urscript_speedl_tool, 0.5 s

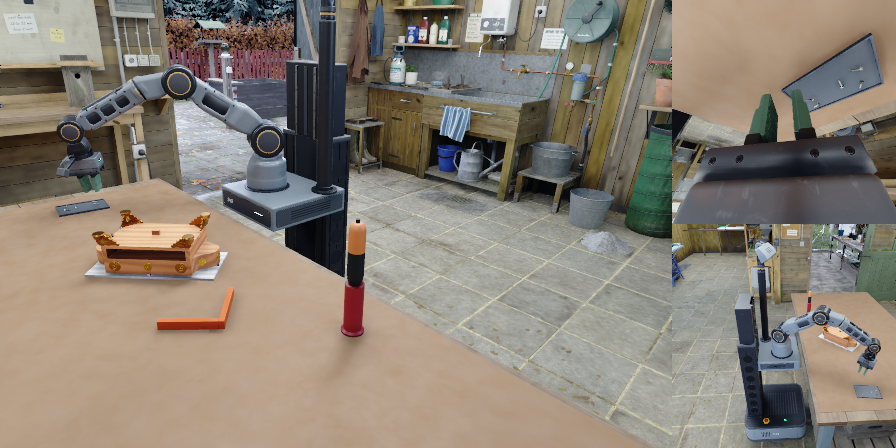R -754 456 1345, 7 99 15, -99 9 -9, 21. Base. Camera 549, 1 39 92, 100 -3 0

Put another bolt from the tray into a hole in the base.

speedl(in_tool([-0.161, 0.081, 0.082, -0.09, -0.10, 0.90]), a=5)
rq_move(198)
set_base([0.000, 0.000, 0.000])
